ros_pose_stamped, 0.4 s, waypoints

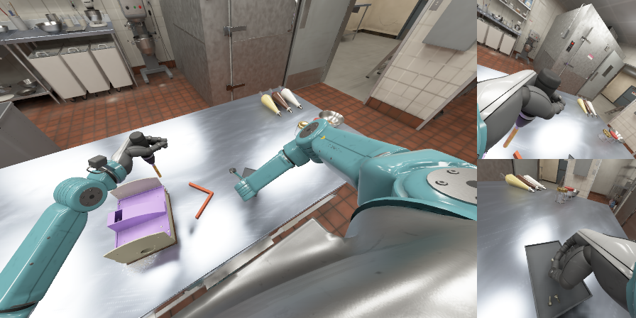R 456 -320 13, 49 0 -87, -1 -100 0, 0, tips 18 40 105, 19 53 107, 7 45 64. L 543 -27 334, 3 -97 -24, -100 -2 -5, 0, tips 15 -43 122, 21 -48 125, 5 -40 122. Base. Head -31 49. Camera 112 -40 673, 56 -34 -75, -52 -86 0
right_pose: {position: {x: 0.4562, y: -0.3198, z: 0.0132}, orientation: {x: 0.967, y: -0.003, z: 0.255, w: 0.001}}
right_gripper: {position: 0.0000}
right_thumb: {thumb_x: 0.0176, thumb_y: 0.0402, thumb_z: 0.1055}
right_index: {index_x: 0.0190, index_y: 0.0534, index_z: 0.1073}
right_middle: {middle_x: 0.0065, middle_y: 0.0445, middle_z: 0.0644}
left_pose: {position: {x: 0.5429, y: -0.0273, z: 0.3344}, orientation: {x: 0.551, y: -0.563, z: 0.452, w: 0.418}}
left_gripper: {position: 0.0000}
left_thumb: {thumb_x: 0.0149, thumb_y: -0.0435, thumb_z: 0.1220}
left_index: {index_x: 0.0212, index_y: -0.0476, index_z: 0.1247}
left_middle: {middle_x: 0.0048, middle_y: -0.0402, middle_z: 0.1217}
base: {forward: 0.0000, left: 0.0000, turn_left: 0.000}
head: {pan: -0.542, tilt: 0.854}

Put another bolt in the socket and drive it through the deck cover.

right_pose: {position: {x: 0.4562, y: -0.3194, z: 0.0131}, orientation: {x: 0.967, y: -0.003, z: 0.255, w: 0.001}}
right_gripper: {position: 0.0002}
right_thumb: {thumb_x: 0.0187, thumb_y: 0.0432, thumb_z: 0.1044}
right_index: {index_x: 0.0200, index_y: 0.0505, index_z: 0.1062}
right_middle: {middle_x: 0.0065, middle_y: 0.0446, middle_z: 0.0643}
left_pose: {position: {x: 0.5428, y: -0.0271, z: 0.3348}, orientation: {x: 0.552, y: -0.565, z: 0.450, w: 0.417}}
left_thumb: {thumb_x: 0.0270, thumb_y: -0.0735, thumb_z: 0.1051}
left_index: {index_x: 0.0173, index_y: -0.0137, index_z: 0.1007}
left_middle: {middle_x: 0.0052, middle_y: -0.0334, middle_z: 0.1171}
base: {forward: -0.0002, left: 0.0000, turn_left: 0.000}
head: {pan: -0.540, tilt: 0.854}
